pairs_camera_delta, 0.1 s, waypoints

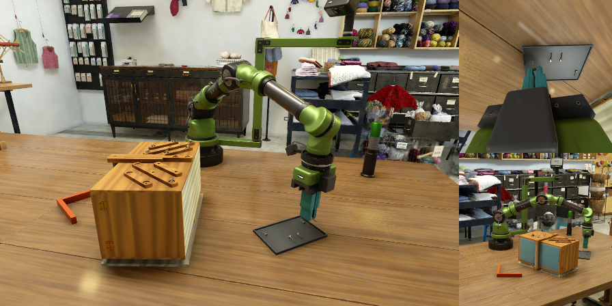R 189 144 664, -4 94 35, -80 18 -57, 6. Camera 400, 1 -95 -33

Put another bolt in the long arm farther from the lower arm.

position x=-39 y=-63 z=-32 rotation rx=+0.5 ry=-7.5 rz=+4.6 grip=-6
